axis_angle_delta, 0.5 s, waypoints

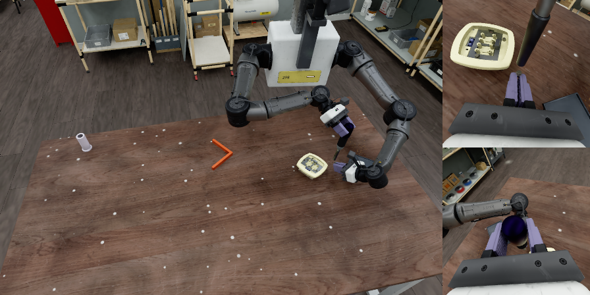R 502 101 1018, 69 58 -43, 64 -77 0, 37. L 523 119 804, -67 -56 -49, -64 77 0, 3. Base. Camera 1287 -385 1824, -66 -1 -75, 1 100 -2

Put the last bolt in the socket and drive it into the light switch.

right position: 0.0 0.0 0.1; rotation: 0.55 -0.83 -0.04 0.1; gripper: 2.7
left position: -0.3 -0.3 0.0; rotation: 0.65 -0.09 0.75 0.2; gripper: 0.0
base: 0.0 0.0 0.0
